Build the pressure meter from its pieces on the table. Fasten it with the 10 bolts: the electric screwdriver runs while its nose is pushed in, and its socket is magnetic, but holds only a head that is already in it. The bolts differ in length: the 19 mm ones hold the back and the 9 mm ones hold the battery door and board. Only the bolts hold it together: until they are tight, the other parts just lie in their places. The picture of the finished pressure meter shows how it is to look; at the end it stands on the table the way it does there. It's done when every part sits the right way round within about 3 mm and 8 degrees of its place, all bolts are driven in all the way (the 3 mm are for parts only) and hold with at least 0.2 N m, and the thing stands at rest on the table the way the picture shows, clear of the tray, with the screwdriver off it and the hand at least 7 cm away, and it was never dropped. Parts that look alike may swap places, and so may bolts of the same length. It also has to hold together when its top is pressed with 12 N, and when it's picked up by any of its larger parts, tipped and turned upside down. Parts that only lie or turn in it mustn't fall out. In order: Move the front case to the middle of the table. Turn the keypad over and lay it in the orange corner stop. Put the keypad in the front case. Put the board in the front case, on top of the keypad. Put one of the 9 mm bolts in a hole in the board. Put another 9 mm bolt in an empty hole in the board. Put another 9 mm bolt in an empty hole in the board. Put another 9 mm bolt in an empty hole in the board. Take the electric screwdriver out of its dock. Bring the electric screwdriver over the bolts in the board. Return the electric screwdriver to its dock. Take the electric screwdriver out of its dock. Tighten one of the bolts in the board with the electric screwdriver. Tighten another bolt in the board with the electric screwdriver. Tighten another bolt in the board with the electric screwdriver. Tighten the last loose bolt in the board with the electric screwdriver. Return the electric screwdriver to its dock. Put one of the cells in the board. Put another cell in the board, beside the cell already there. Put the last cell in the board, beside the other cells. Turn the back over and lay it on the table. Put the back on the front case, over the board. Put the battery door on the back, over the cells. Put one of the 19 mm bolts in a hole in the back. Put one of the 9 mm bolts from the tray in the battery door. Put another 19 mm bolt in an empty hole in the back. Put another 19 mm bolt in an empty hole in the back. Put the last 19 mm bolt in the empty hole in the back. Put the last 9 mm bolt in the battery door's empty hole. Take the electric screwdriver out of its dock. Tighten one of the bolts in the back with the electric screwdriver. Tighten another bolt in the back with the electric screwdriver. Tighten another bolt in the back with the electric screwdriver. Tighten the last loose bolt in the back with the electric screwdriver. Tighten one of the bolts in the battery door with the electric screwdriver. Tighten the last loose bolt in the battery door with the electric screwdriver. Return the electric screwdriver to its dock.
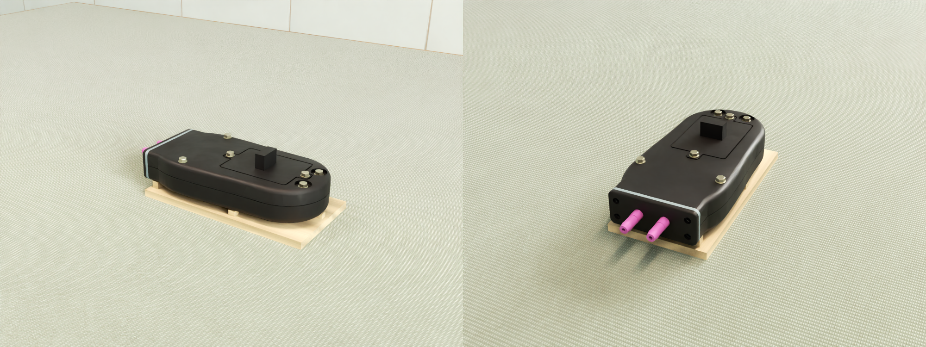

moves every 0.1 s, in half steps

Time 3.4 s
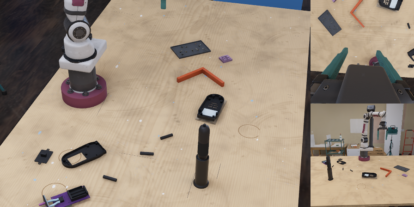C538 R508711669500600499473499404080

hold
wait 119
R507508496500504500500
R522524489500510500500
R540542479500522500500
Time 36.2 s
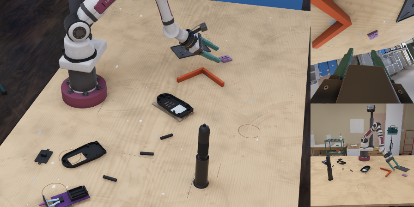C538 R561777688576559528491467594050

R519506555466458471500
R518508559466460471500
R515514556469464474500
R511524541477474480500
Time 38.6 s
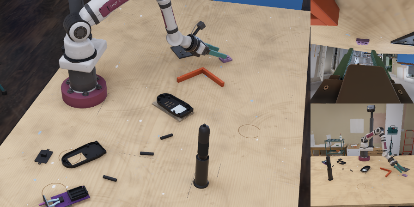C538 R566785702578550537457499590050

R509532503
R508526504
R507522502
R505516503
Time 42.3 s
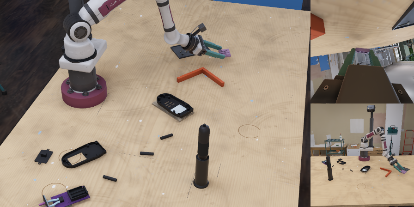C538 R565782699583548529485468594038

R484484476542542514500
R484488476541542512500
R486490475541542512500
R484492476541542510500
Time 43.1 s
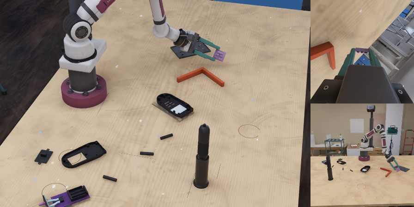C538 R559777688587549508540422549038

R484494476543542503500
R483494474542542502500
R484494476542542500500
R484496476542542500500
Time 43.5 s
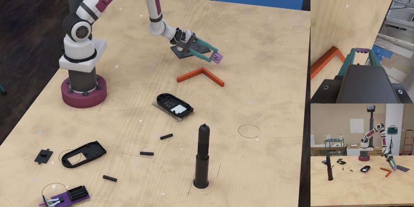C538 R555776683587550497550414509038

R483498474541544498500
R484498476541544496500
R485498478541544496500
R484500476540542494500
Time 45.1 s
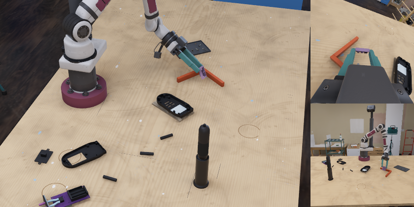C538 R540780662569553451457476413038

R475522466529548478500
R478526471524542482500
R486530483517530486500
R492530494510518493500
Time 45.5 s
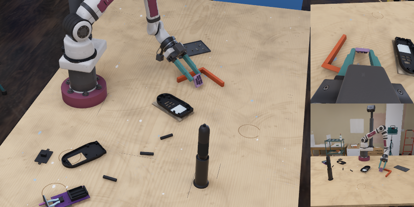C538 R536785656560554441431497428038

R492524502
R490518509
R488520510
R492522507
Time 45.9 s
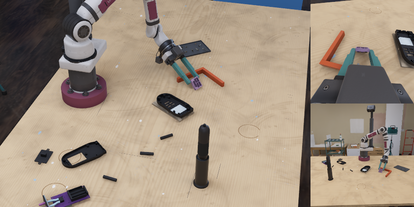C538 R534789658559554440429500430038

R493522504501500502500
R497516503
hold
R499504498501500502514
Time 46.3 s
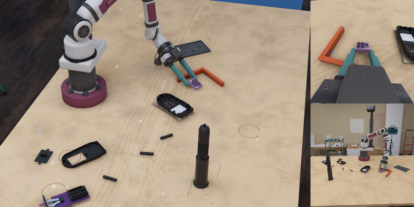C538 R533792659559554440428500430038

R499502498501500502512
hold
hold
hold
hold
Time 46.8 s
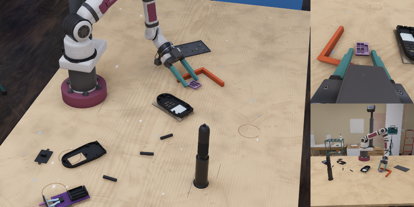C538 R532792658558555440428499430050

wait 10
R500500500502500499500
R503488501510498499500
R503474503521496502500
R504474505537494505500
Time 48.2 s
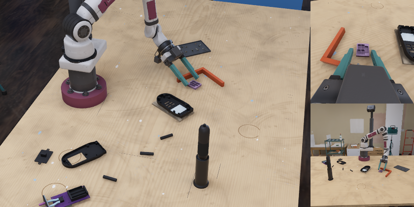C538 R533789659559559445430505429050

R502482506550496507500
R502490508555498510500
R502492508554500513500
R504492505551500516500
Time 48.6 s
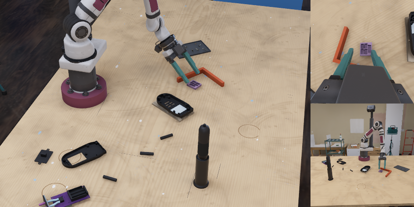C538 R533787660555579472430526434050

R503490503548500519503
R503490501542498521500
R503488501536496522500
R504490499529494525495
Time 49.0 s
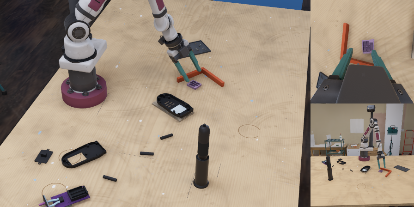C538 R534784661543590499426535443053

R503490495521492527500
R503490495513488529500
R500492492503486530500
R500492492495484531500
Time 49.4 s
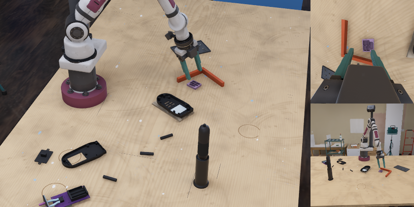C538 R534782660523597512424526440048

R498494488487482531500
R498506488482484529500
R497518490480486525500
R496518495488492514500
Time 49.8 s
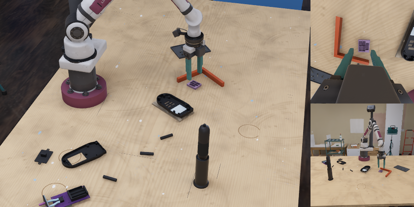C538 R534783657502600502428503430048

R499508498
hold
R500500500500500500500
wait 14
R500502500
R502512499500496500500
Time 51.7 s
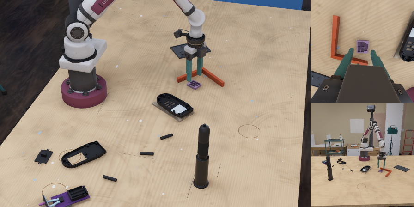C538 R534784657500600500429500430048

R503524497498492501500
R501528496498492501500
R499526498500496500500
R500524500
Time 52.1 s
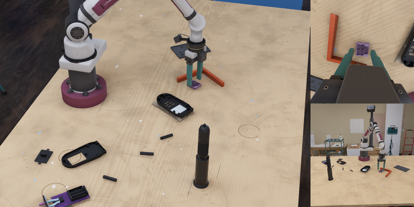C538 R534789657499600499432499426048

R502520499
R500512500
R500504500500500500460
R500502500500500500460
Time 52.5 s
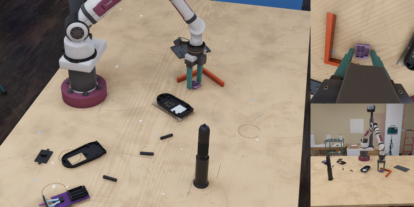C538 R534792657499600500432499426042

R500500500500500500460
R500500500500500500490
R500500500500500500490
R500500500500500500490
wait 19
R500496500500502500500
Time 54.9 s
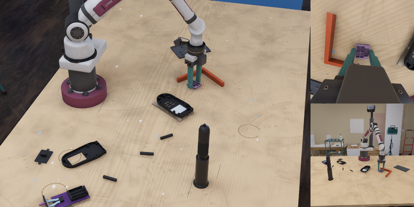C538 R534792657499600500432499426037

R502474499500508500500
R499454496500518500500
R487454477500536500500
R476464455500552500500
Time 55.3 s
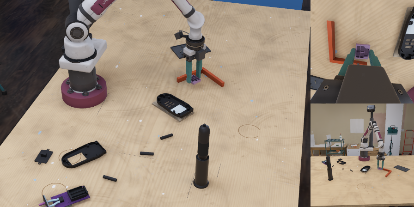C538 R533784654500600500419500441037

R472478450500560500500
R471488453499560503500
R469492455499562503500
R470492457498562501500
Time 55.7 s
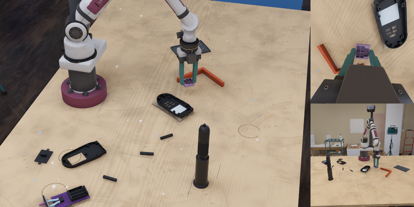C538 R527781644500600500402500481037

R469494459500562500500
R467494462501562502500
R467496462499560503500
R465498461498560501500
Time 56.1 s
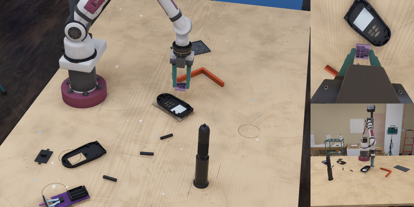C538 R520780636499600501403499526037

R462500459498562501500
R460502458501562502500
R459512462499558503500
R461522468498552501500
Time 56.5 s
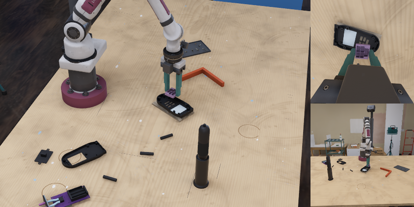C538 R512782628500600501423499564037

R475530480498534501500
R489532493500518500500
R498522501
hold
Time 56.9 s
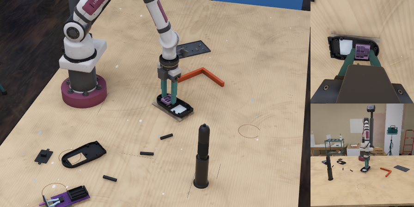C538 R510787626500600501432499573037

hold
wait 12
R502500499
R503502497
R503502497498500501500
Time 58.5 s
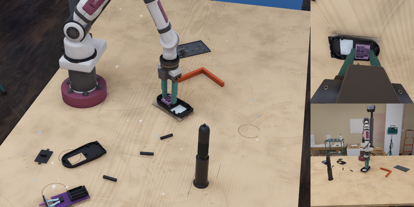C538 R510787626500600501432499573037

R501504497
R502506499
R500508500
R500508500
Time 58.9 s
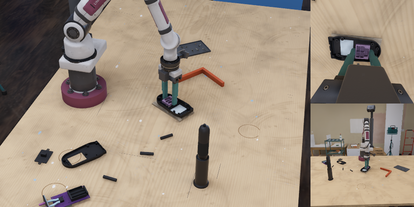C538 R511788626500600500432500573037

R498506501
R498506501
R498506501
R500504500
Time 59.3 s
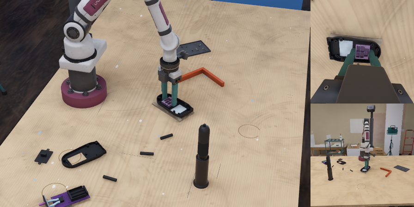C538 R510789626500600500432500573037

hold
R502504499
R503504501
R501504504
R499504503
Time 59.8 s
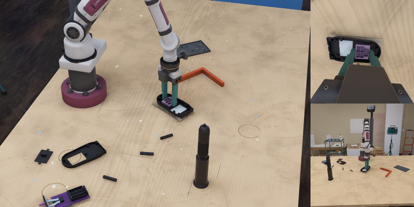C538 R510789626500600500432500573037

hold
R497504499
hold
hold
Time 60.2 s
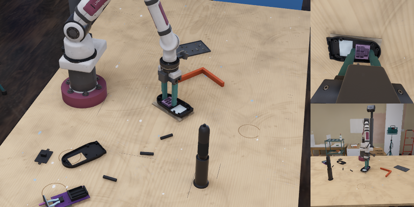C538 R510789626500600501432500573037

R499504498
hold
R500506500
R500508500
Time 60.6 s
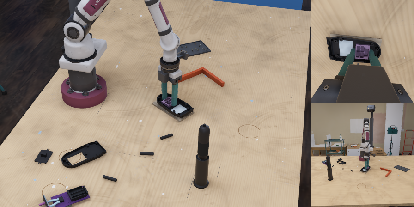C538 R510789626500600500432500573037

R500510500
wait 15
R500508500
R500504500
R500500500
R500498500500500500500
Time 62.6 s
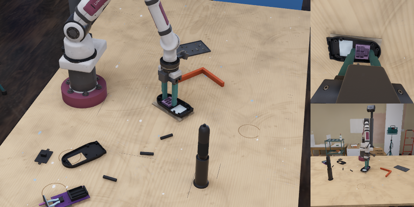C538 R510789626500600500432500573037

R500496500
hold
hold
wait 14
R498502501
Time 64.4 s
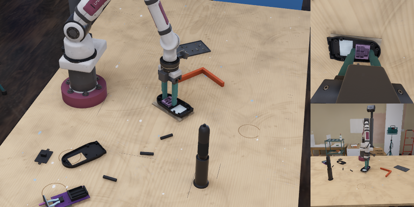C538 R510789626500600500432500573037

R500504500
R500506500
hold
R498502501
hold
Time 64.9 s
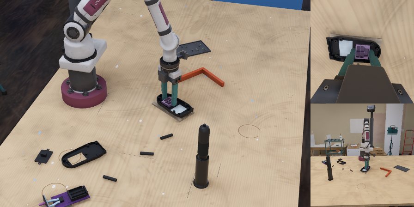C538 R510789626500600500432500573037

R497502499
hold
R499502498
R502502499
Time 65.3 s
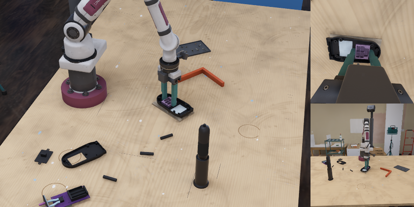C538 R510789626500600501432500573037

hold
R503502501
R501502502
hold
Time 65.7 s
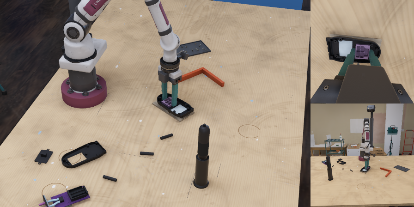C538 R510790626500600500432500573037

R498500501
R497500499
R499500498
R501502497
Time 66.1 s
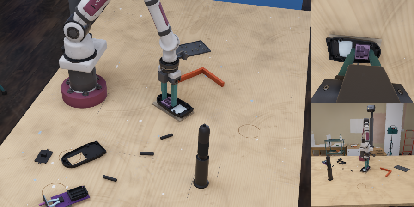C538 R510790626500600500432500573037

R502504499
hold
R500506500
hold
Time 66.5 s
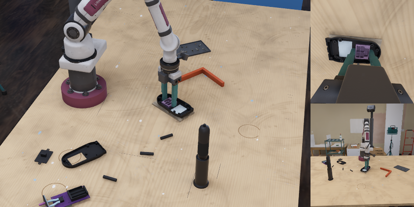C538 R510790626500600501432500573037

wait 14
R500502500
hold
R500500500500500500514
R500500500500500500506
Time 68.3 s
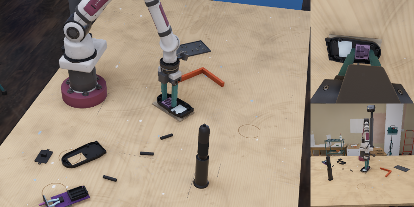C538 R510790626500600501432499573038

hold
hold
hold
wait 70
R500494500
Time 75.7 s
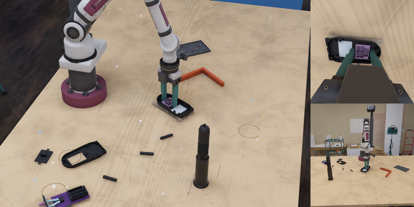C538 R510790626500600501432499573043

R500472500
R501452491
R505450456500502500500
R507458422500504500500
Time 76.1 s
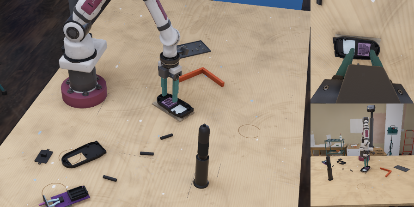C538 R511782622500600501432500574043

R505470402500504500500
R500478393498504501483
R495482390498506501500
R491484390498506501500
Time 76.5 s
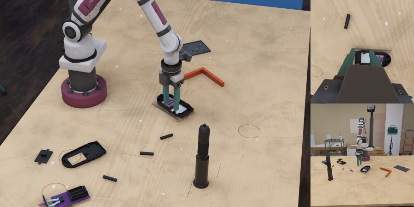C538 R511777601501600502435499576032

R485490392496506501500
R476494390496506501500
R469498392498506501500
R461500393498506501500
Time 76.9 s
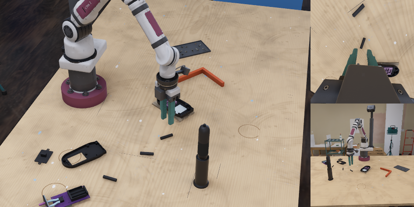C538 R507775579500600502438499578026

R455498395496506501500
R450494398496506501500
R447496403496506501500
R444496406498508501500
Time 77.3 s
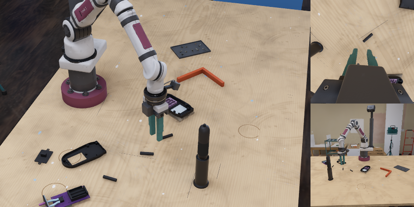C538 R497774558500600501441499581026

R439496410498508501500
R432498414498506501500
R423502419496506501500
R414506424497506503500
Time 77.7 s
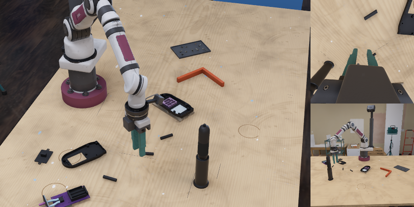C538 R483774540501600501446499584026

R410508427499506503500
R409508430498508501500
R406508435498508501500
R406508439
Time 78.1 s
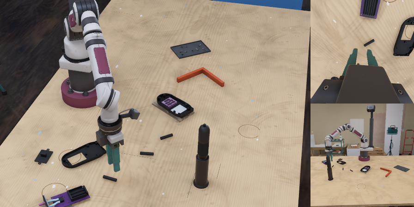C538 R464775526501600501450499587026

R403508444499504503500
R402510449499506503500
R404512452
R405512458498504501500
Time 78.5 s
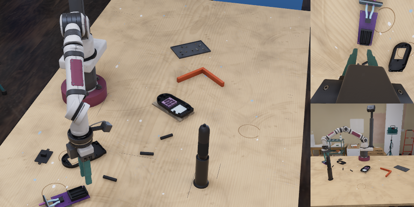C538 R445777515500600501452499588026

R414512466498504501500
R429514474
R453524483499502503500
R474530489
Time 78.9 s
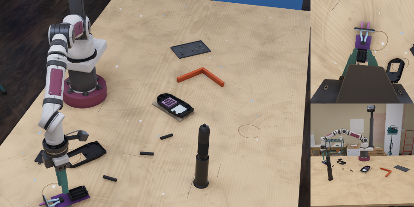C538 R430780510500600501454499589026

hold
R497508499
hold
R500500500
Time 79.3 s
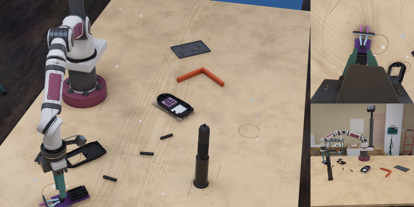C538 R429783509500600501455499589026

hold
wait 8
R500502500
R500512500
R498522501499502498500
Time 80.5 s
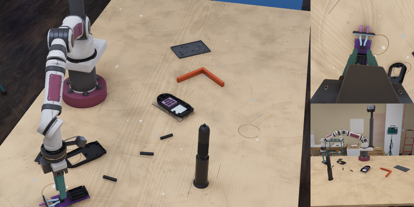C538 R429785509500600501455499589026

R498526501
R500526500
R500524500
R500520500
